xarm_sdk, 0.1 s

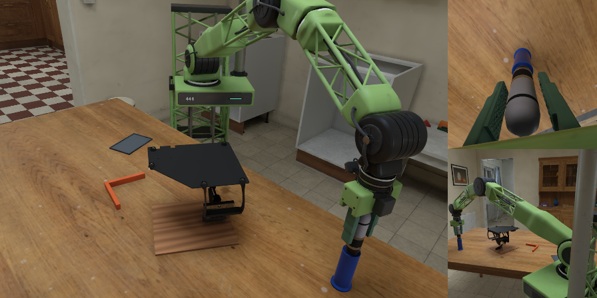R 1084 243 149, 0 0 -100, -30 96 0, 46. Base. Camera 1568 -140 643, -86 15 -48, 14 99 5
arm.set_servo_cartesian([1083.5, 242.9, 149.4, -179.9, -0.2, -162.8])
arm.set_gripper_position(376)
base.move(0.0, 0.0, 0.0)

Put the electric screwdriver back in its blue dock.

arm.set_servo_cartesian([1083.2, 243.1, 149.2, -180.0, -0.1, -162.8])
arm.set_gripper_position(409)
base.move(0.1, 0.1, 0.0)
